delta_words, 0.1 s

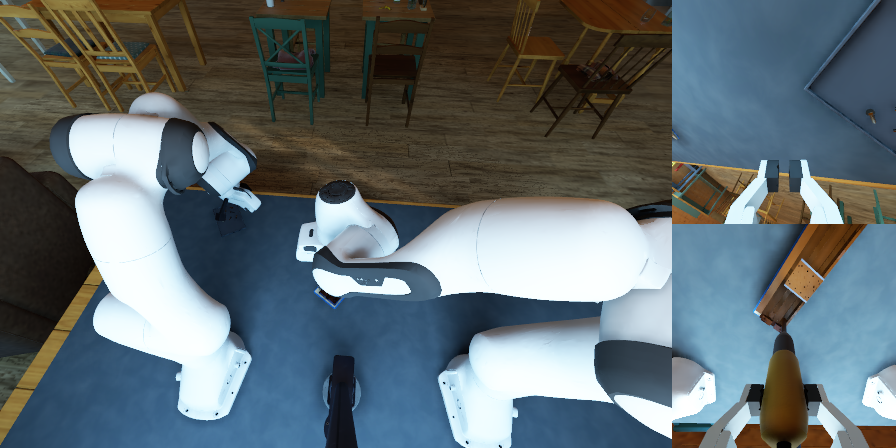R 3 676 360, 0 100 0, 100 0 -6, 35. L -325 827 673, 38 92 -4, -78 34 52, 9. Camera 904, 0 81 59, 100 0 0

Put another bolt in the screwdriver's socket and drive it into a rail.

R down 3 tipaway 0 close 35 L left 25 down 6 away 13 tipaway 5 cw 14 tipleft 7 open 1
